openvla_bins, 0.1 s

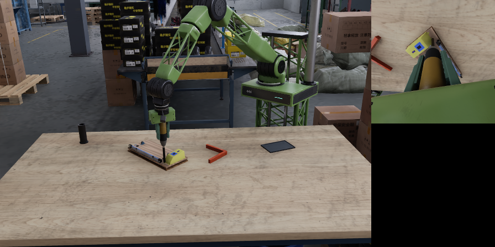R -104 68 1739, 2 92 39, -93 17 -34, 34. Base. Camera 845, -3 -93 -37

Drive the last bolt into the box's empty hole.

128 128 128 128 128 128 59 128 128 128
